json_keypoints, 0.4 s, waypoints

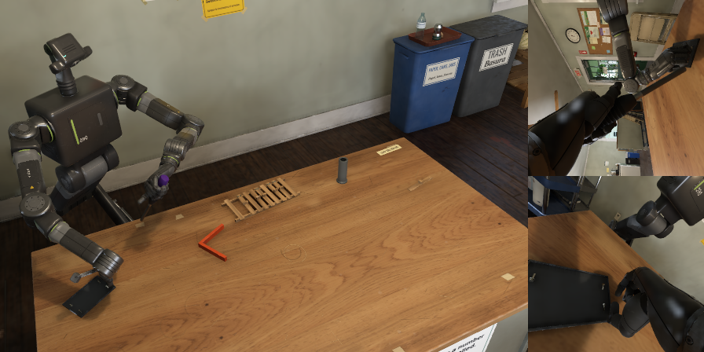R 470 -322 777, -8 4 -100, -90 42 9, 3, tips 18 34 107, 18 60 108, 6 43 74, -10 40 66, -21 39 59. L 583 -118 1023, 71 -44 -55, 29 89 -34, 0, tips 64 -97 79, 21 -29 72, 5 -27 62, -11 -25 57, -29 -45 74. Base. Camera 1587 -850 2001, -49 63 -59, 81 59 -5
{"right": {"points": [478.9, -326.8, 897.0, 480.1, -326.8, 776.4, 459.2, -317.0, 778.5], "thumb": [17.6, 33.7, 106.6], "index": [18.4, 60.4, 107.7], "middle": [6.1, 43.4, 74.0], "ring": [-9.9, 40.3, 65.6], "little": [-21.0, 38.8, 59.4]}, "left": {"points": [497.8, -65.5, 1089.0, 586.2, -109.4, 1020.0, 580.3, -127.3, 1026.8], "thumb": [64.2, -96.5, 78.7], "index": [20.9, -29.1, 72.3], "middle": [5.1, -26.8, 62.3], "ring": [-11.3, -25.2, 57.4], "little": [-28.9, -45.2, 74.2]}, "base": [0.0, 0.0, 0.000]}

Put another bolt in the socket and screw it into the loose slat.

{"right": {"points": [484.2, -343.6, 880.3, 485.4, -342.9, 759.8, 464.8, -333.2, 761.8], "thumb": [17.6, 33.8, 106.6], "index": [18.3, 60.3, 107.7], "middle": [6.6, 43.6, 73.5], "ring": [-9.9, 40.3, 65.4], "little": [-20.7, 38.8, 59.4]}, "left": {"points": [497.6, -65.4, 1090.1, 585.7, -109.1, 1020.7, 579.8, -127.0, 1027.4], "thumb": [64.2, -96.0, 79.8], "index": [21.6, -28.9, 68.5], "middle": [5.1, -28.5, 62.0], "ring": [-11.4, -26.1, 54.5], "little": [-28.9, -45.1, 74.0]}, "base": [-0.1, -0.2, 0.000]}
